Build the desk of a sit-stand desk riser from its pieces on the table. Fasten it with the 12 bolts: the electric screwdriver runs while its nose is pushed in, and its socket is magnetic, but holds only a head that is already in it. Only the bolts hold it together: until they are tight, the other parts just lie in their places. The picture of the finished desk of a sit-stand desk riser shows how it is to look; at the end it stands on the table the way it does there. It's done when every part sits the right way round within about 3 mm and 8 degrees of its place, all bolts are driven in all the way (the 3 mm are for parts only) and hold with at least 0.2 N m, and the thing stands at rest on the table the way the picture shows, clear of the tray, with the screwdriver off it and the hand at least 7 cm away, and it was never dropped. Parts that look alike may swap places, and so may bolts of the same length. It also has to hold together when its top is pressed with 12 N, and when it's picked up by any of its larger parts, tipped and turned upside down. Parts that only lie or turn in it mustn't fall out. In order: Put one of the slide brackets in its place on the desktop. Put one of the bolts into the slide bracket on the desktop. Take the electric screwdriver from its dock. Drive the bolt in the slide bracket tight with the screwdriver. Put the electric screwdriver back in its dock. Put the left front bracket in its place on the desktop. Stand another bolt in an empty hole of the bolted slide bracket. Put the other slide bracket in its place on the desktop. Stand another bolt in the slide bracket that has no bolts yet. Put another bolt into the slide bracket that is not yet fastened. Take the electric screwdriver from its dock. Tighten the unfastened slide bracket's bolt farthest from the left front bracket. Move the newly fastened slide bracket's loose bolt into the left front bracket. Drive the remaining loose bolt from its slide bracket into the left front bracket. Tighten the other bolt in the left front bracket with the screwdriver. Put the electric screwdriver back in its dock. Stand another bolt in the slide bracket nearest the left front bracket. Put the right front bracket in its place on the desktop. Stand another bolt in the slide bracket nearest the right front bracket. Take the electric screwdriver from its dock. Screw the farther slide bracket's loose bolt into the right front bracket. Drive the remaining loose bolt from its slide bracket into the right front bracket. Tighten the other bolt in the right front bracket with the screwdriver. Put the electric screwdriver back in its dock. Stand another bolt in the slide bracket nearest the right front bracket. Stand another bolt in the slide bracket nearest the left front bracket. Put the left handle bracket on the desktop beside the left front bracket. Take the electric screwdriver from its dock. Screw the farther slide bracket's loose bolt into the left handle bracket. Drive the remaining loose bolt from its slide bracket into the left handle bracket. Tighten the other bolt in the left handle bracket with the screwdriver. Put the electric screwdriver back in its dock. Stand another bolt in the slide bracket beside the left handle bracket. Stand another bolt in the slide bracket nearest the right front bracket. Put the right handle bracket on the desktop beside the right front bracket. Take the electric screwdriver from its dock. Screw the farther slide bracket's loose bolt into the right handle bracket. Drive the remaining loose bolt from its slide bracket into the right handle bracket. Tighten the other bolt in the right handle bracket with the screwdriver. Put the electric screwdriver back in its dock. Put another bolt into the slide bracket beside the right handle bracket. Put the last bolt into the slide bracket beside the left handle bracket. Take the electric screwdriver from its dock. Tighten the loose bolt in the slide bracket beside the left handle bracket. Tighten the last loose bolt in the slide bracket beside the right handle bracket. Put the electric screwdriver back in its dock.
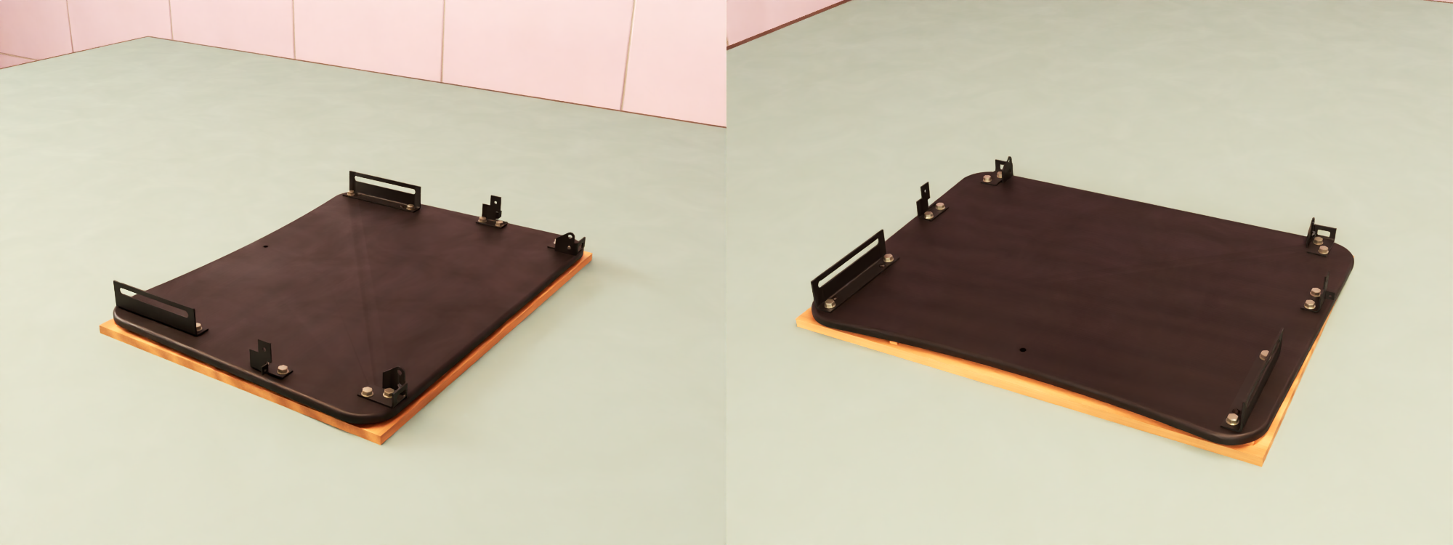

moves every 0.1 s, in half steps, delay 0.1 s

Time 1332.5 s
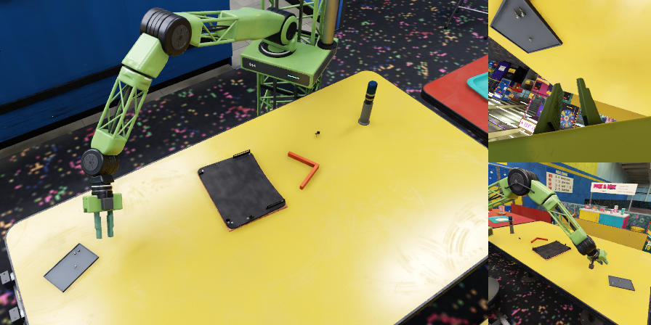C548 R380787424505565424576547545026e432676545

R461514479489526477500
R461516479489526477500
R461520479489526477500
R459522480488526475500
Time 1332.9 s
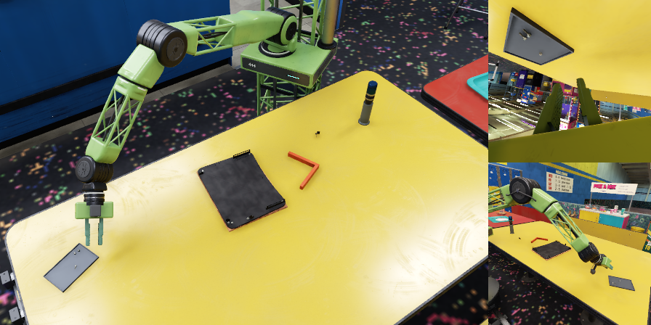C548 R371791420501559419591534525026e428685544

R459520480488526475500
R459520480488524475500
R461522479488524475500
R465522481489520477500
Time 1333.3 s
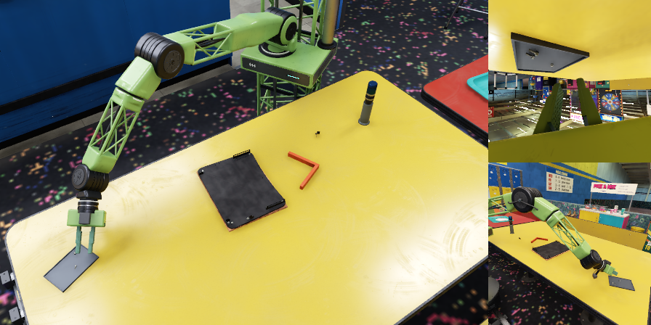C548 R362796415496552415598517505026e424696542

R473518484490516483500
R479514488492514488500
R487512491496510491500
R494508496497504495500
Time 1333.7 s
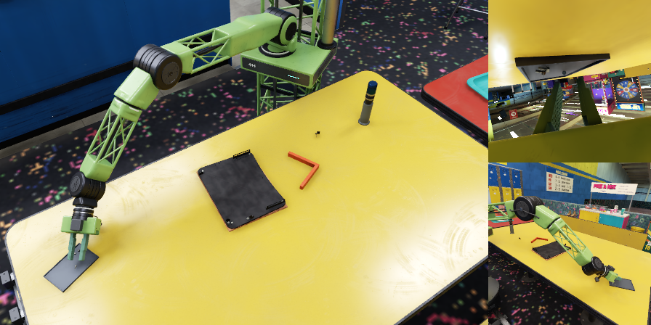C548 R356800412491547412600503492026e421705541

R497502499
hold
hold
hold
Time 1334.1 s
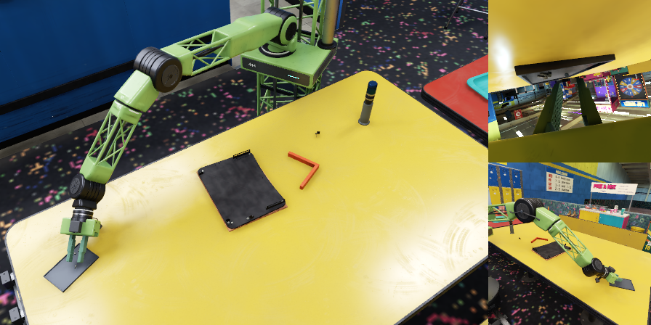C548 R355801411491546412599500490026e421707541

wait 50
R500500500500500500486
hold
R499504498
R498506496500498500500
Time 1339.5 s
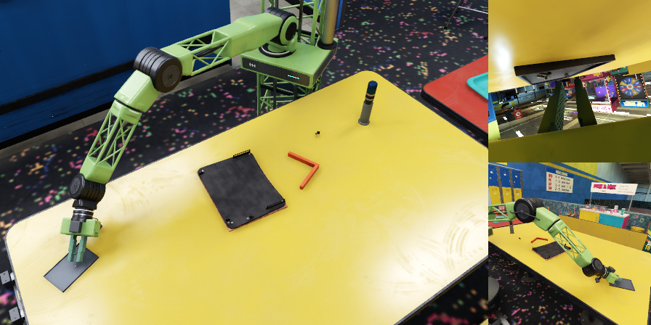C548 R355801411491546412599500490011e421707541

R497506495
R497506495
R499508494
R500510496
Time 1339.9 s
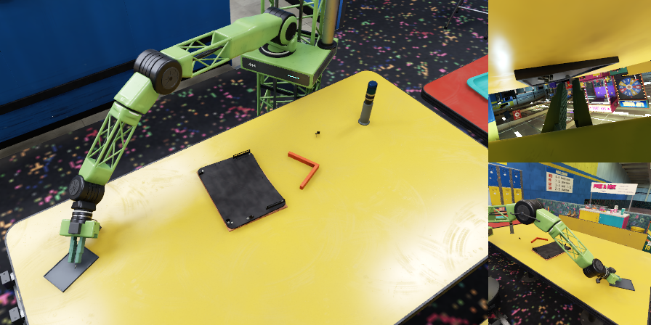C548 R354802410492546412600500491012e421709541

R498508496
R498506496
hold
R502502499
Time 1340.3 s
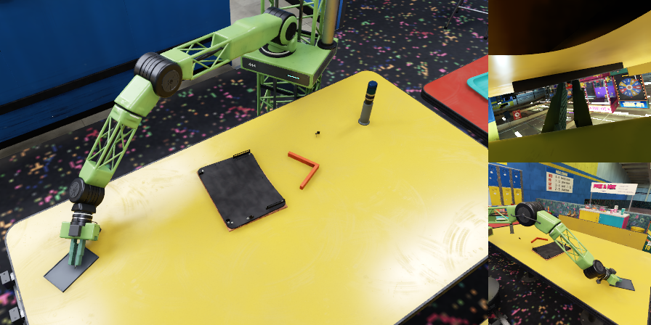C548 R354804410492546412600500491012e421712540

R502502499
R501504497500498500500
R499504498
hold
